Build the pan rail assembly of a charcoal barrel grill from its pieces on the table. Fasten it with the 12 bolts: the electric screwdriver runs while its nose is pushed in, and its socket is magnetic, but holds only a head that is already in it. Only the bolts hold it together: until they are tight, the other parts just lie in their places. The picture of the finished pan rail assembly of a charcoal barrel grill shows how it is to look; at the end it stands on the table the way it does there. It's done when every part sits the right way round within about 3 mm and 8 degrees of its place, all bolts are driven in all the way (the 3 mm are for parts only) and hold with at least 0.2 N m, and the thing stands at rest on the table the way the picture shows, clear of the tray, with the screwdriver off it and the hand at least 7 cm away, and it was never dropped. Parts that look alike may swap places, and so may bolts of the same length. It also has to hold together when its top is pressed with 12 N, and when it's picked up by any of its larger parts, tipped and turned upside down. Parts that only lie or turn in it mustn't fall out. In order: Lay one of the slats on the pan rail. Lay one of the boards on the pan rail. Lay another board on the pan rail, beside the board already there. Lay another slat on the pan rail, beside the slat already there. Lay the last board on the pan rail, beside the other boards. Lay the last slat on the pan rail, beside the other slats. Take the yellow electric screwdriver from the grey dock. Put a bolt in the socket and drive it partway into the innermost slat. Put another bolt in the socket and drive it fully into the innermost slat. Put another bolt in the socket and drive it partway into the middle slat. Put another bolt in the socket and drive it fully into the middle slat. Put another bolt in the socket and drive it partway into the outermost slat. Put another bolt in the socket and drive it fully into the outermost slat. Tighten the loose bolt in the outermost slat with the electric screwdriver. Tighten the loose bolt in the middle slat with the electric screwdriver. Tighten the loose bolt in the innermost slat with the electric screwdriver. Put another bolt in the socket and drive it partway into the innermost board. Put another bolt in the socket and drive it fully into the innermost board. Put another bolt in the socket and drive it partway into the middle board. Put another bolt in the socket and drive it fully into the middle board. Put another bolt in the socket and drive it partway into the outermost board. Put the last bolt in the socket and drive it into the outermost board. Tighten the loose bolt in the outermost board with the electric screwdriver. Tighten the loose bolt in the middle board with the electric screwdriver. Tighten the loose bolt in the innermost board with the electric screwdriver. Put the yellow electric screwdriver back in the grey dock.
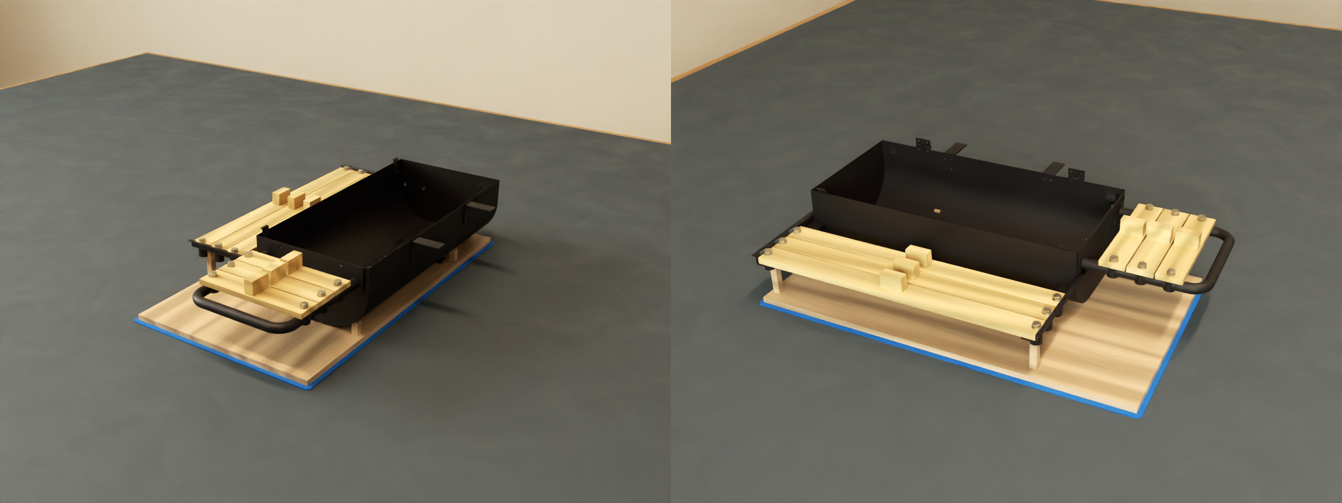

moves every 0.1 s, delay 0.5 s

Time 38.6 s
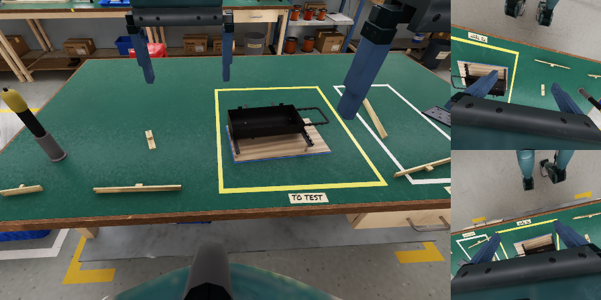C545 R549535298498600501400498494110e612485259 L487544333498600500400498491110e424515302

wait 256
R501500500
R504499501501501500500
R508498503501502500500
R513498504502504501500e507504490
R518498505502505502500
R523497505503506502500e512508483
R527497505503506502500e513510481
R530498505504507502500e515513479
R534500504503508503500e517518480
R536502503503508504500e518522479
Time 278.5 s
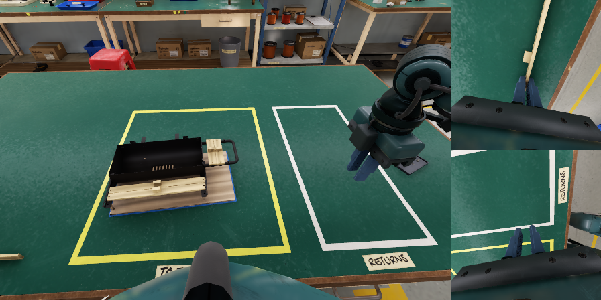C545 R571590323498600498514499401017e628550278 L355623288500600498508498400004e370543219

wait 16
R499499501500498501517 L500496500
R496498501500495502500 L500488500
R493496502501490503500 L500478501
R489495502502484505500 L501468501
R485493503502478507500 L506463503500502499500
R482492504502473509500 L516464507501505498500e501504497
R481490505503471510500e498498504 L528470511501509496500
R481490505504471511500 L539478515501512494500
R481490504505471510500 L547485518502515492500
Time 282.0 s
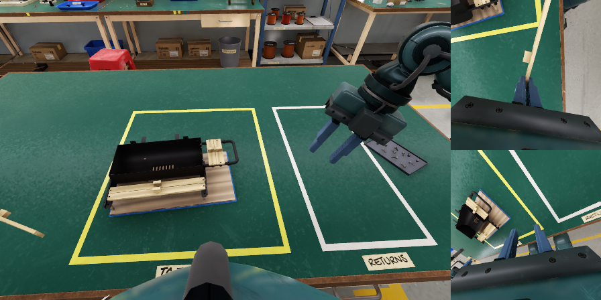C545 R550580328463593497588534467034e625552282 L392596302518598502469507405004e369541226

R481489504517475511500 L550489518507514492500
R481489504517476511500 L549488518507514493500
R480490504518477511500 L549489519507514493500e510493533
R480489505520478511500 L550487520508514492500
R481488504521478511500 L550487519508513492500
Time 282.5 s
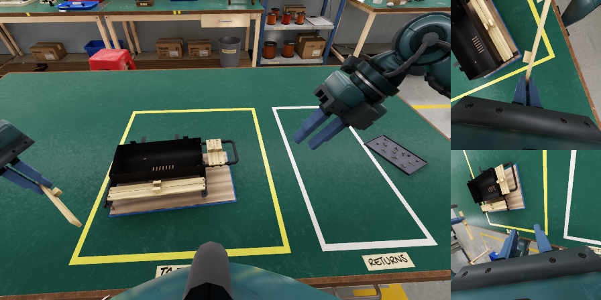C545 R539574330447585496583552520034e622555285 L417590312532595502446520418004e369539242

R481487504521479511500 L549487519508513492500e516495533
R481488504521480511500 L549487519509513493500
R481488504522480511500 L549486519509513493500
R481488503523481511500 L548488519509513493500
R481489503523483511500 L548489519510512492500e523500530
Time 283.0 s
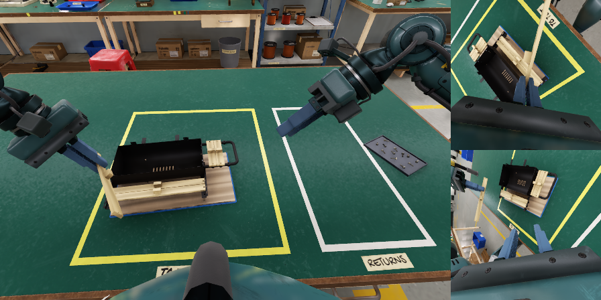C545 R529568332433574496553552567034e619559288 L443585322545589504431537438004e374535259

R483491503521485510500e490510506 L548487518510512492500
R482494503517487508500 L547486517510512493500
R480501502511492505500 L544487517510511493500
R480507500505496503500 L538491516508509494500
R485507499 L528494512506507495500
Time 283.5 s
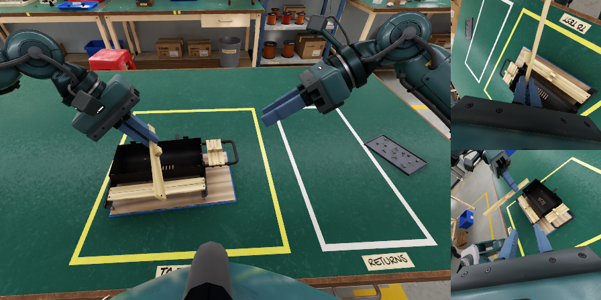C545 R519561334420560496514526595034e613565292 L468578332557582505425554462004e383533277

R491505499 L517496506504504497500
L507498502
hold
R500500500
hold
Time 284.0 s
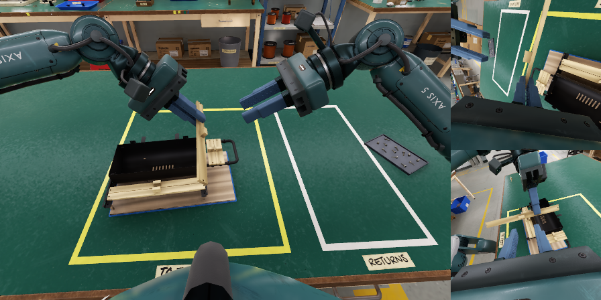C545 R509559334414551494494502600034e607569295 L491572342567574506427567488004e396534291

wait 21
R499500500
R495502499
R490505499
R486509498501500499500
R483510497
R485509497500499499500
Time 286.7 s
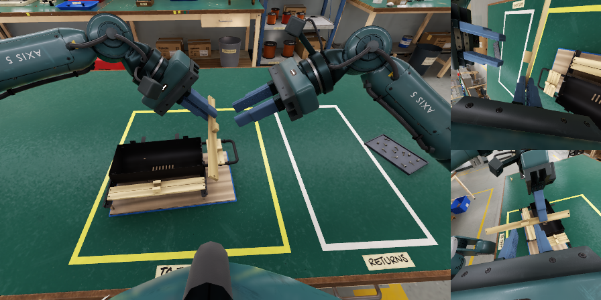C545 R507560334414550494494502600034e606570296 L495571343569572506429570493004e399535293

R487508498
R490507500
R492506499
R495503500
R498501500
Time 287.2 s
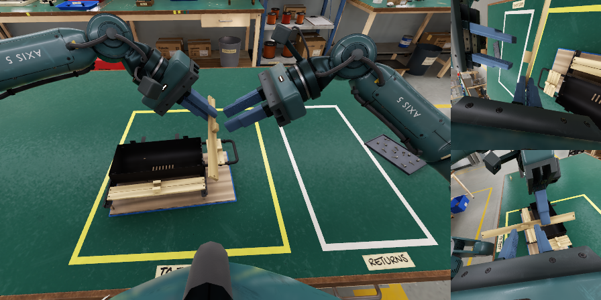C545 R502564333414551494494501600034e603571297 L495571343569572506428570493004e399535293

hold
R500500500500500500466
hold
hold
hold
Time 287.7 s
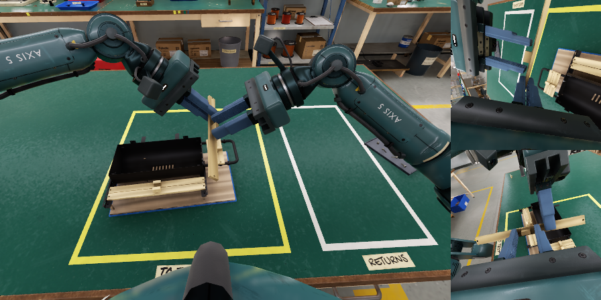C545 R496567332415552493493501600034e600573299 L495571343569572506429570493004e399535293

hold
hold
hold
hold
hold
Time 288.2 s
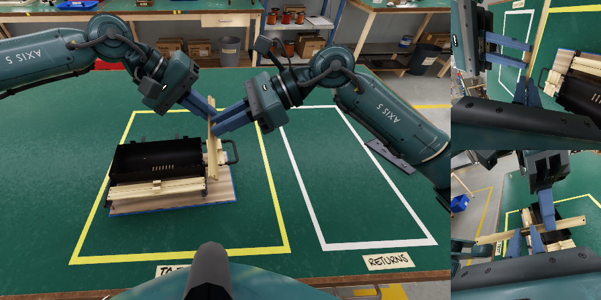C545 R496567332415552493493501600018e600573299 L495571343569572506429570493004e399535293

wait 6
L500500500500500500515
hold
hold
hold
L497496500
L492490500
L485485499
L478483496500501502500
L469490492499501506500
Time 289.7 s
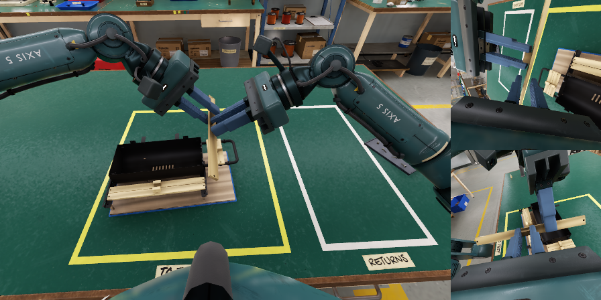C545 R496567332415552493493501600017e600573299 L495571343569572506429570493019e399535293

L462504485499500511500e482489482
L456517481499500514500
L453521479499500516500
L452522478499500517500
L451522477499500518500e483495477
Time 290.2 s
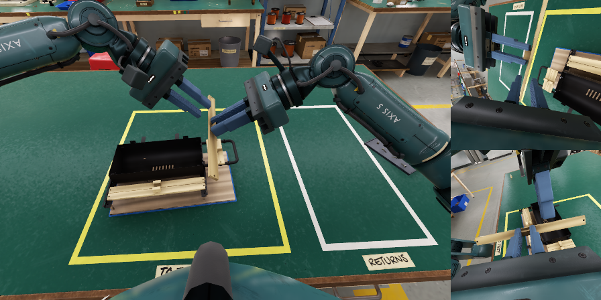C545 R496567332415552493493501600017e600573299 L490565343569572506428569493019e396533290

L451523477498500518500
L452522478498500518500
L453522477498500518500
L452522477499500518500
L453520477499500517500e487501477
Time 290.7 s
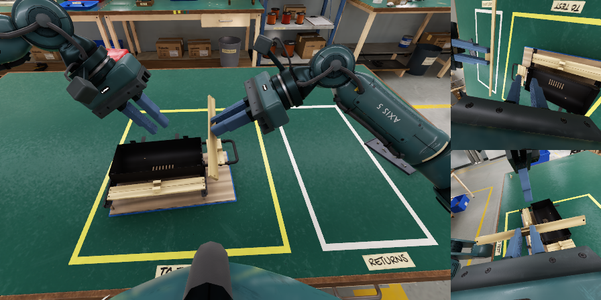C545 R496567332415552493493501600017e600573299 L467572333549587505413549492019e386530279

L456517478499500516500
L464514482499500514500
L473511487499500510500
L484506493499500506500
L493503497
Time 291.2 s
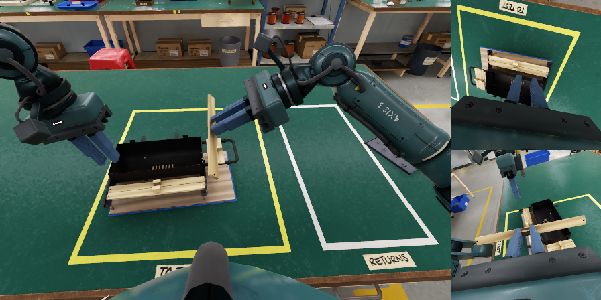C545 R496566332415552493493501600017e600572299 L442583320520598502402520491019e378530267

L499501499
hold
hold
hold
hold
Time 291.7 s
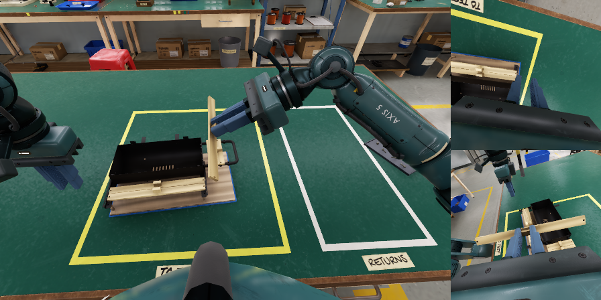C545 R496567332415552493493501600017e600573299 L426590312499600501400499490019e374532258

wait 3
B500502500
B500508500
B500515500
B501522500
B501527500
R500500500 B501531500
B501534500
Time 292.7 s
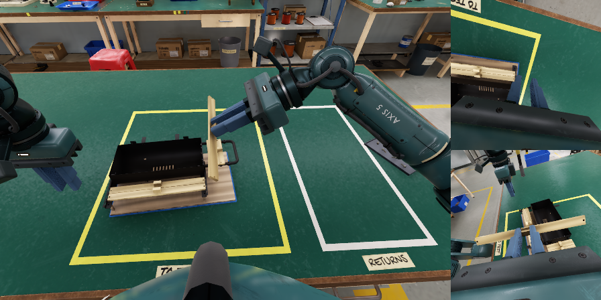C545 R496567332415552493493501600017e600573299 L425590312498600500400498491019e374532258

B501536500
B501535500
B500533500
B500530500
B500525500
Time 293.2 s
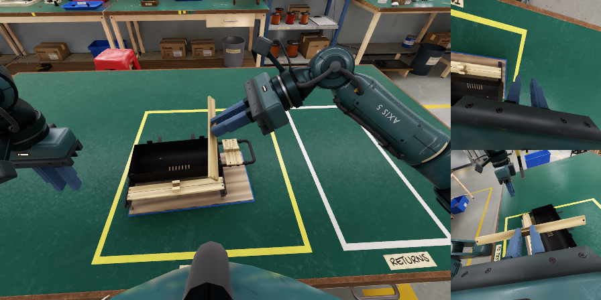C545 R496567332415552493493501600017e602573299 L425590312498600500400498491019e376532259

B501519500
B501512500
hold
hold
hold
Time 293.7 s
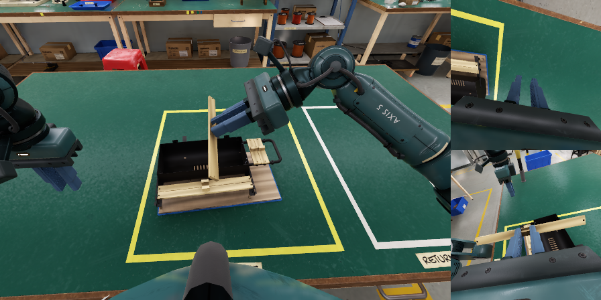C545 R496567332415552493493501600017e601573299 L425591312499600500400499491019e375532259

hold
hold
hold
hold
hold
